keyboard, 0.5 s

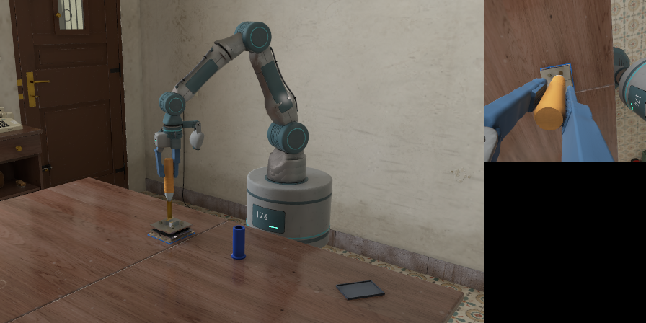R -235 534 1759, -1 100 0, 92 1 40, 32. Base. Camera 1505, 0 27 96, 100 -1 0

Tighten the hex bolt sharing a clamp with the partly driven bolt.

> f1 s1 x32
